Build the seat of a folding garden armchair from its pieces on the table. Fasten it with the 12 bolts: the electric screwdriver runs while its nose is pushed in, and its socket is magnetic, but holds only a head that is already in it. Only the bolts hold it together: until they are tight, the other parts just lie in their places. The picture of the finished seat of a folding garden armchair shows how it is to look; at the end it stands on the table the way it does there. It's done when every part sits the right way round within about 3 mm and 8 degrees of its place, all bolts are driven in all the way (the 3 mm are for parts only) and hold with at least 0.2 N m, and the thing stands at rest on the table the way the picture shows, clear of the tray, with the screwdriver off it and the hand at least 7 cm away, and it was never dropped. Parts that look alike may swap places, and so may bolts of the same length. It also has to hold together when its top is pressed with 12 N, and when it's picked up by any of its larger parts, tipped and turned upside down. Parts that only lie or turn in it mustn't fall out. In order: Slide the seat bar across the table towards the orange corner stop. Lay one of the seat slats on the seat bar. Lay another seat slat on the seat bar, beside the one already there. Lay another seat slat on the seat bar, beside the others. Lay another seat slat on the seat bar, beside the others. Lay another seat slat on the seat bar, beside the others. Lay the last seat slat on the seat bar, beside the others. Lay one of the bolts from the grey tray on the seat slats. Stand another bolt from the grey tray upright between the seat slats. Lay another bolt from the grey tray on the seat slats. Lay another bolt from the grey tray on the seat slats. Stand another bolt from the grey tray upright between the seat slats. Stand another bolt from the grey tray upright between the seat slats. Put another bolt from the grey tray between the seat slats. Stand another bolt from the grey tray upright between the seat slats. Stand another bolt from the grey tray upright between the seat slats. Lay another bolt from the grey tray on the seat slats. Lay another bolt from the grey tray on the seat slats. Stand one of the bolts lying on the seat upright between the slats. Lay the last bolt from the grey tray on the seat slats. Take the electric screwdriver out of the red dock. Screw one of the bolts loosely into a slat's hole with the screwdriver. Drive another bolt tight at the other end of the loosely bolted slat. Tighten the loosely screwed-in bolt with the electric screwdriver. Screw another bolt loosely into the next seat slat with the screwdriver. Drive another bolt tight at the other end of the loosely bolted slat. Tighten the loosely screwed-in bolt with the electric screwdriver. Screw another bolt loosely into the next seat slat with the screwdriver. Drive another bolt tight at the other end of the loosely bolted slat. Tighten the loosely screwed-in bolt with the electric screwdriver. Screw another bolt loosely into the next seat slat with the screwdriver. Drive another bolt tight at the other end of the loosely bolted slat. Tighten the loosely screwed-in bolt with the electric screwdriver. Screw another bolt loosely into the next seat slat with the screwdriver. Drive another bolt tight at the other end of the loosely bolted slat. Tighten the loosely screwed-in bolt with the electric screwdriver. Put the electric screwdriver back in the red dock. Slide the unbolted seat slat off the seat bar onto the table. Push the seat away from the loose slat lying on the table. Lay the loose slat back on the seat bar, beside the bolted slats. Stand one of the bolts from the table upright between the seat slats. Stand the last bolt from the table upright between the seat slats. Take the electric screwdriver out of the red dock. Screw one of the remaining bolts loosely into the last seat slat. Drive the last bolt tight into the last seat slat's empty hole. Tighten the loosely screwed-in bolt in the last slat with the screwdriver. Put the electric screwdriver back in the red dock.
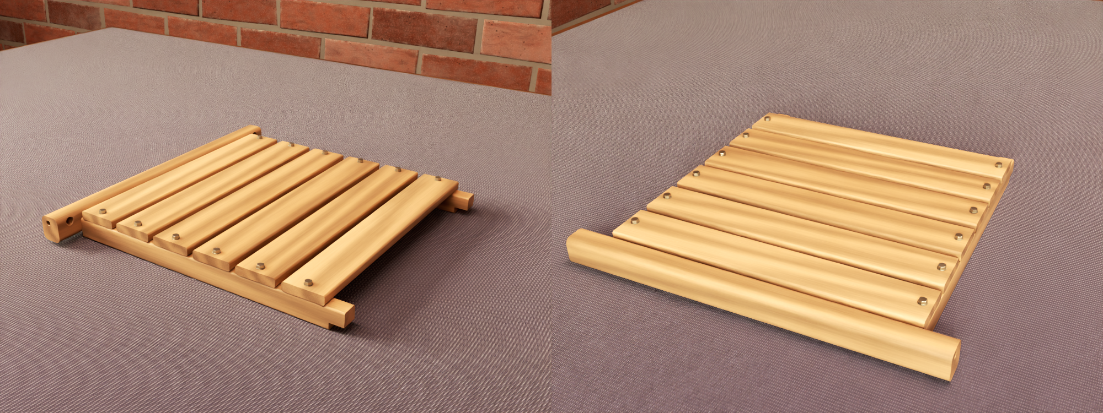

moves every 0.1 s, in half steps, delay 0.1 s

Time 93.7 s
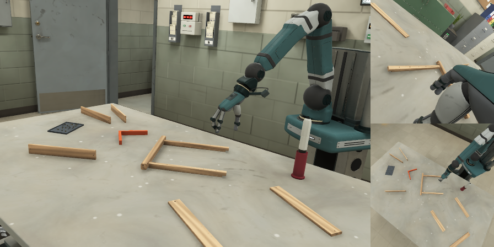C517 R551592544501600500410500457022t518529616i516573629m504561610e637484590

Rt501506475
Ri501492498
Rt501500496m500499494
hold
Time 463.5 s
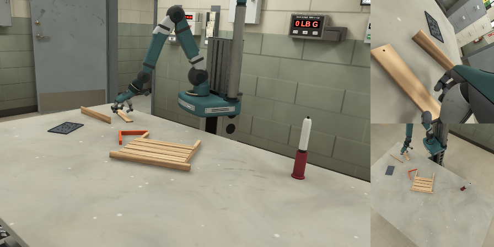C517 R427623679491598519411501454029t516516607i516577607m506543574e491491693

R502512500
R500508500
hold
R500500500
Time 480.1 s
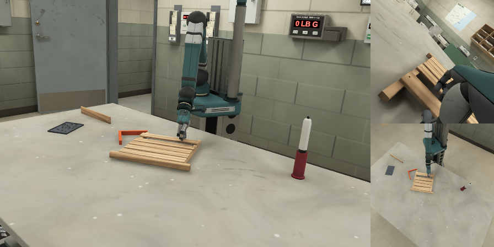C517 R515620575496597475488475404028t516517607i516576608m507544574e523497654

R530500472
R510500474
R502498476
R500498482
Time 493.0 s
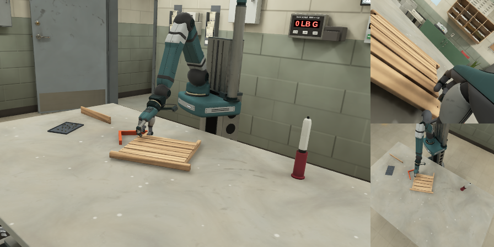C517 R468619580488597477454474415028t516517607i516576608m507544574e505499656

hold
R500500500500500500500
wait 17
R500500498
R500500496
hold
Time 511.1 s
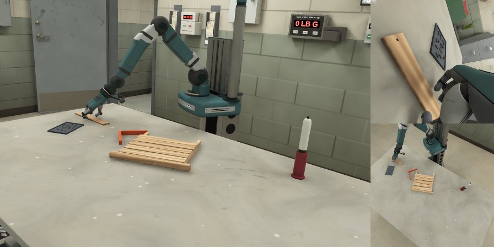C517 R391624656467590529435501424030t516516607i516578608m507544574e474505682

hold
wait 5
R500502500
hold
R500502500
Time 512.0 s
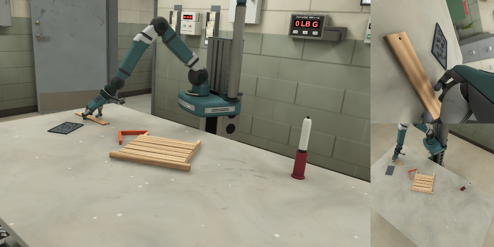C517 R391625656467590529435500424030t516516607i516578608m507544574e474505682

R500502500t501504500i501495500
Rt500502500i500498500
Rt500506499i500495499m500500498
Rt501509497i501491497m500500497
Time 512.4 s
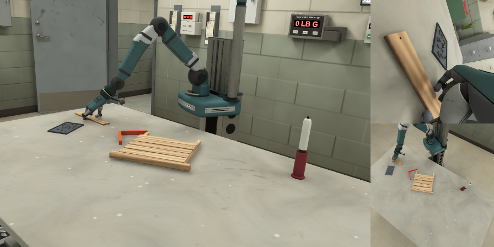C517 R391625656467590529435500424027t516518607i517576608m507544574e473505682

R500502500t501511497i502489496m500500497
R500502500t501509498i501491498m500500497
R500504500t500497501i500500501m500500503
Rt500502500i500496500m500500502
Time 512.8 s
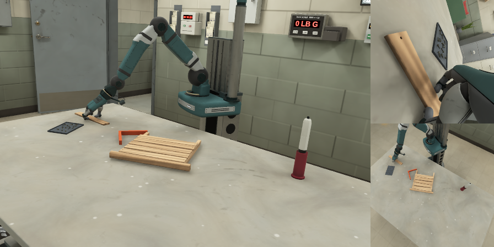C517 R391625656467590529435500424020t516523606i517571606m507544570e473505682

Rt500506499i501492498m500500499
Rt501509498i502491498
Rt501510497i502489497m500500497
Rt501511497m500500497
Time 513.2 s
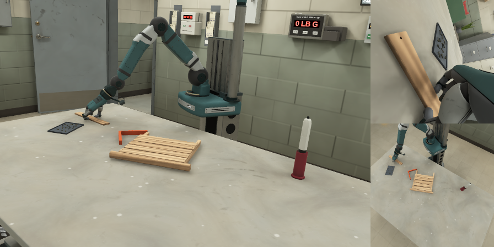C517 R391625656467590529434500424020t516522606i517570607m507544570e473505682

Rm500500497
Rm500500497
Rm500500497
Rm500500497
hold
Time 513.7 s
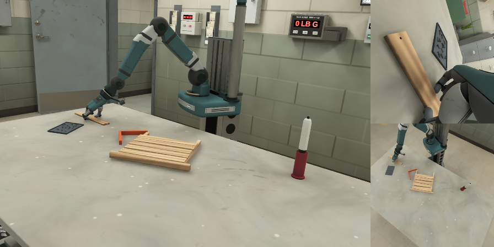C517 R391625656467590529434500424020t516522607i517570607m507544565e473505682

Rm500501498
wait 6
R502498502
R502488502
R500464502
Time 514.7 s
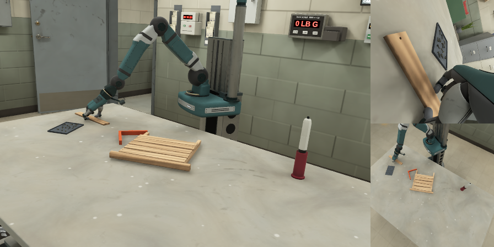C517 R391625656467590529434500424020t516522607i517570607m507545563e473505682

R498440500t501511496
R504422492
R514414480498498498500
R532426460496496496500
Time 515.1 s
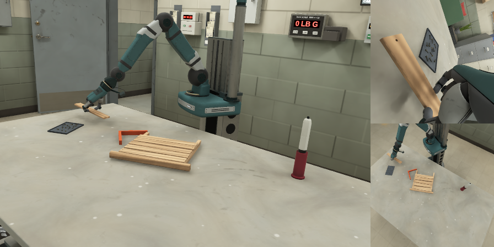C517 R391612655467590528435500424020t517522607i517570607m507545563e480500684

R550452440494494494500
R560470428494492494500
R564476424494490494500
R566476424492490494500
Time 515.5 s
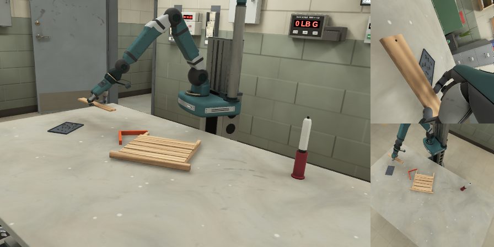C517 R402603643469592523439499421020t517522607i517570607m507545563e490493684

R568478426492492492500
R570482428492492492500
R574486428494490492500
R578488428494490492500
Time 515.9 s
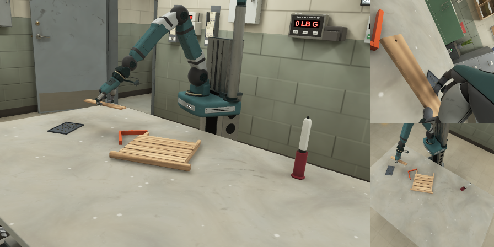C517 R418598627473595516445498417020t517522607i517570607m507545563e500490682

R578488430494490492500
R580490432494490492500
R584492434494490490500
R588494438494490490500
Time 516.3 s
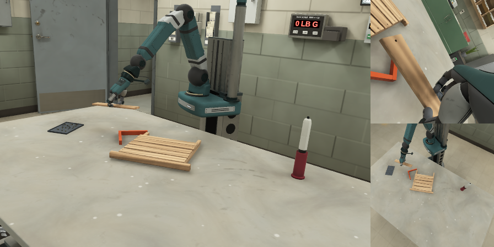C517 R434596613477597510451498413020t517522607i517570607m507545563e506488680

R592494444494490490500
R596496448494490490500
R596496448496490490500
R594500452496490490500
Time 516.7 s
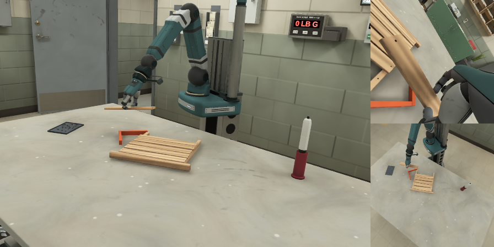C517 R450596604482598506456497410020t517522607i517570607m507545563e511487680

R592506458496490490500
R594508462496490490500
R600502466498490488500
R602500472498490488500
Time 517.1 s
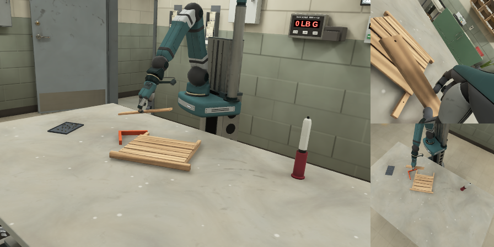C517 R471596595490599503463499407020t517522607i517570607m507545563e516486680

R604504476498490490500
R598506478498490490500
R590506480498490490500
R572502486500492492500
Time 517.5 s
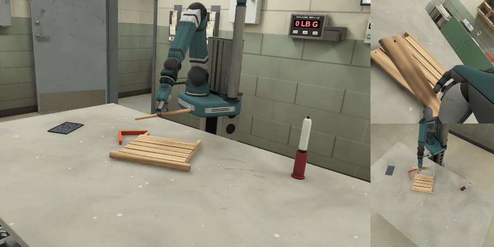C517 R488597592495600501469500405020t517522607i517570607m507545563e520485680

R556502492500494494500
R536500494
hold
R506500498
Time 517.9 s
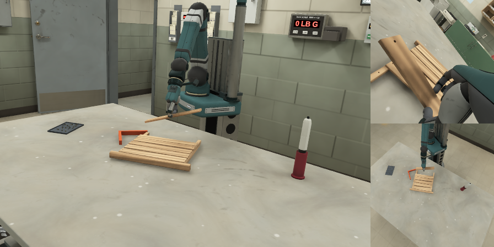C517 R498598590499600501473500404020t517522607i517570607m507545563e522485681

hold
R502500500500500500500
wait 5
Ri501489496
hold
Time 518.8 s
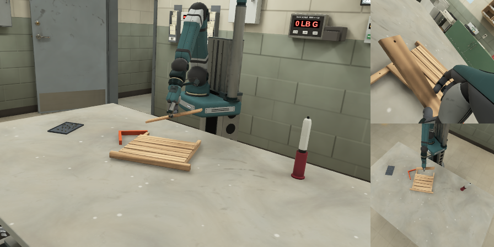C517 R498598590499600501473500404020t517522607i517570607m507545563e522485680

hold
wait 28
R498510500
R496530500
R494544502500502500500
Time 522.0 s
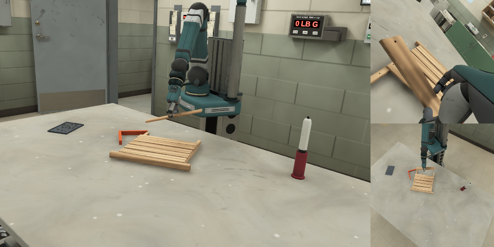C517 R498599590499600501473500404020t517522607i517570608m507545563e521486678

R494550502
R496546500
R500542500
R504538498
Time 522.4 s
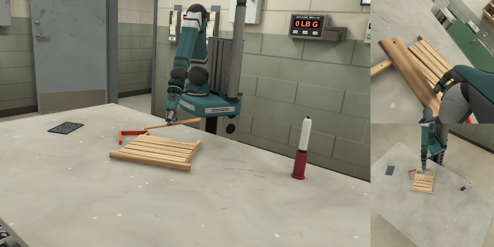C517 R497608590499600501472500404020t517522607i517570608m507545563e519488673

R508536498500498500500
R508536498
R506538500
R504534500
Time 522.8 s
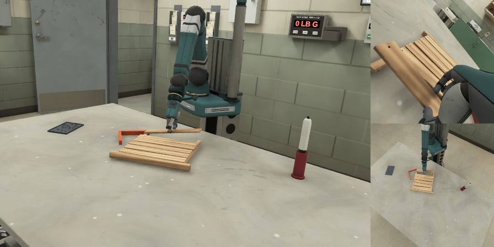C517 R498616590499600501473501404020t517522607i517570608m507545563e518490666

R502524500
R500512500t500510497
hold
hold
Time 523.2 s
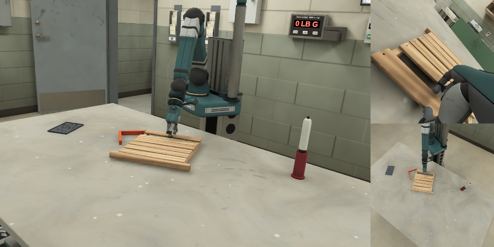C517 R499620590499600500473500404020t517523606i517570607m507545563e517493662

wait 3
Rt500509497
Rt500505499i501495499
Rt500499500i500500501
Rt500497500i500502500
Rt499496500i499503500
hold
Rt500499500i500501500
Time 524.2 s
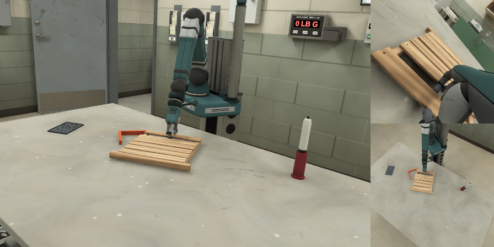C517 R499621590499600501473501404024t516520606i517572608m507545563e517493662

R500498500t500498500i500504500m500499504
R500494500m500498507
Rm500498508
R500496502m500500506
Rm500501504
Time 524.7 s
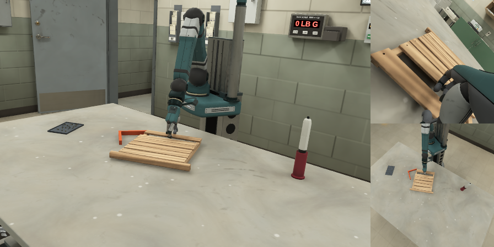C517 R499620590499600501473500404027t516517606i517576608m507543569e517493662

Rm500501503
R500500500
hold
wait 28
R502500500494500502500
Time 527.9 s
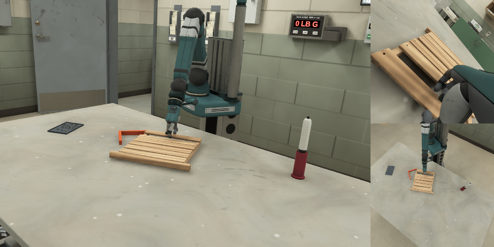C517 R499620590499600501473500404028t516517606i517576608m507544574e517492662

R508500500480500506500
R514498500468498508500
R518498498464498508500
R532498494472494506500
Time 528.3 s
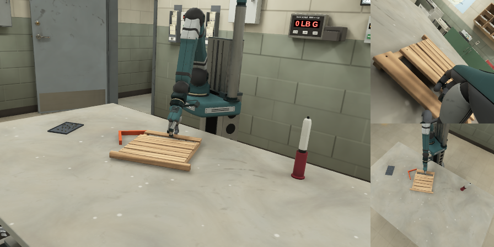C517 R500620589495599485474484405028t516517606i517576608m507544574e517493662

R556500484484486502500
R578500474494480500500
R590500474500478498500
R584500472500480498500
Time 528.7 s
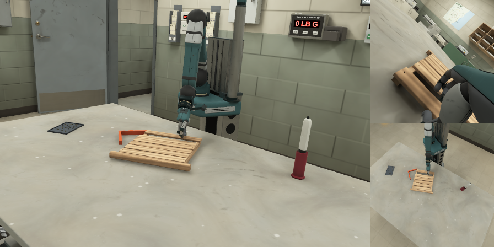C517 R512620585495597475484474405028t516517606i517576608m507544574e520494658

R564500470500484498500
R538502470500490500500
R516500472
R502500480
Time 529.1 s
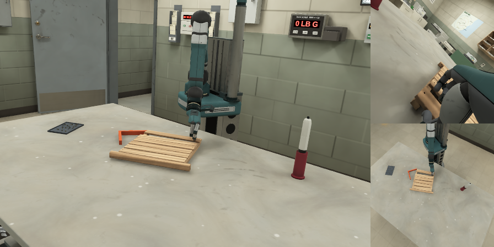C517 R523620579498597475493475404028t516517606i517576608m507544574e525495656

R498500486500502498500
R498500492
R498498494
R498498496
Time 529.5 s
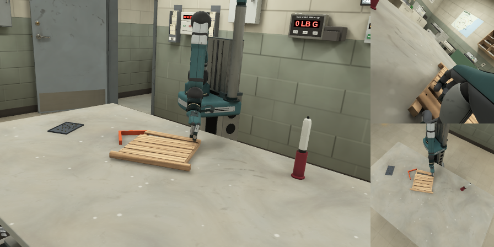C517 R523620576499597475492475404028t516517606i517576608m507544574e525496654

hold
hold
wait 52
R494500504
R478500512500504500500
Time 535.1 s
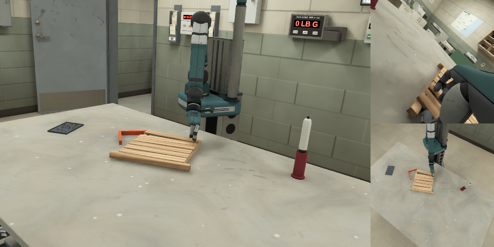C517 R522620576498597475492475404028t516517606i517576608m507544574e525496654

R458500522500510500500
R436498532500516500500
R420498538500520500500
R412496536500522500500
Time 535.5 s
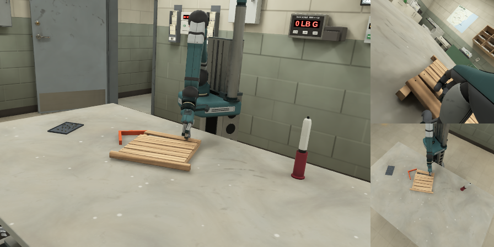C517 R511620582496597475482475405028t516517606i517576608m507544574e520495657

R410498534500522500500
R410498534500522502500
R410500538500522502500
R410500540500524500500
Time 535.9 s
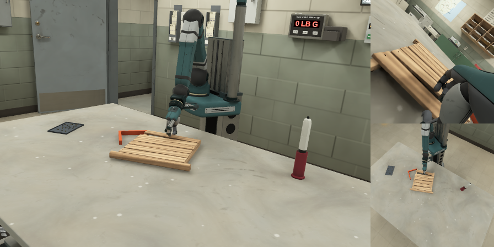C517 R495619588492597476470474408028t516517606i517576608m507544574e516494660

R410500540500524500500
R410500540500524502500
R418500534502520502500
R446500510
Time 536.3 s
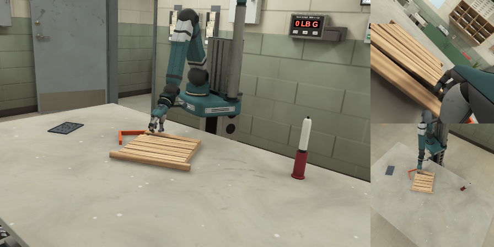C517 R478619596489597477455474415028t516517606i517576608m507544574e509494663

R470500486
R484500474
R488502476
R492502482
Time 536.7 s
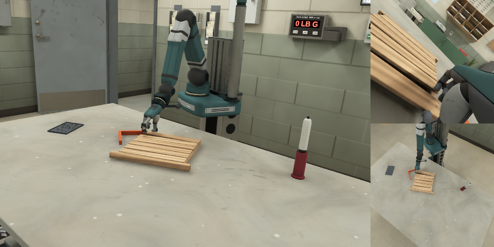C517 R472619593488597478453475416028t516517606i517576608m507544574e506495662

R496500486
R498500492
R498500494
R498498496
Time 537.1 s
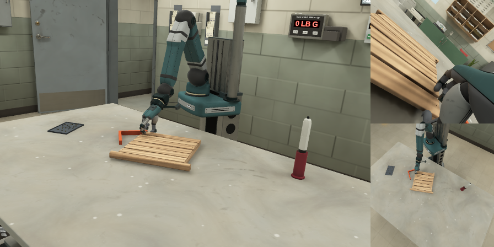C517 R471620591488597478453475415028t516517606i517576608m507544574e506496661

R498498498500500500500
hold
R500500500
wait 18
R500500498
hold
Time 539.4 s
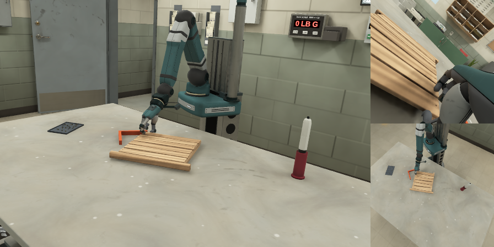C517 R471619590488597478453475415028t516517606i517576608m507544574e506496661

hold
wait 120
R500496502
R500480508
R496462512500502500500
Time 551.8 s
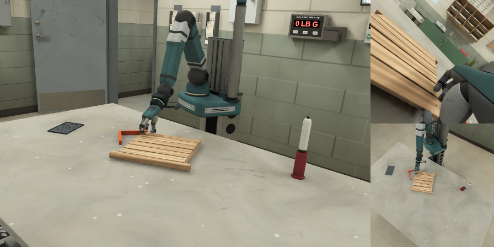C517 R471619590488597478453475415028t516517606i517576608m507544574e506496661

R478446508500504500500
R454442500502508498500
R426462496506514498500
R406484496506516496500
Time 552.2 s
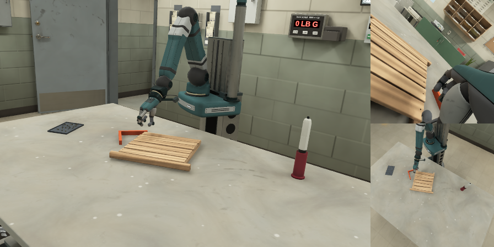C517 R466610591487597479450475417028t516517606i517576608m507544574e509491668

R398496494506516496500
R398494496506516496500
R400496498506514498500
R400498500506514498500
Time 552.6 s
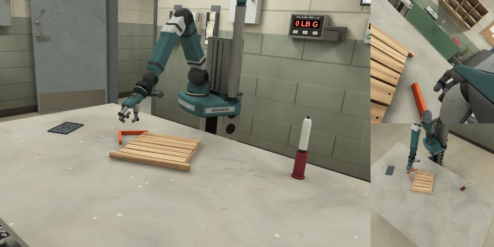C517 R445607590489598485439481423028t516517606i517576608m507544574e500495667

R398500506506514496500
R398498512506516496500
R400500516504514496500
R400504516504514498500
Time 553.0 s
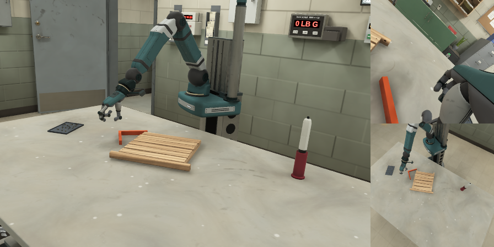C517 R427607590490599491432486428028t516517606i517576608m507544574e494499665

R400506520504514498500
R400508524504514496500
R402510528504514496500
R404512530504512496500
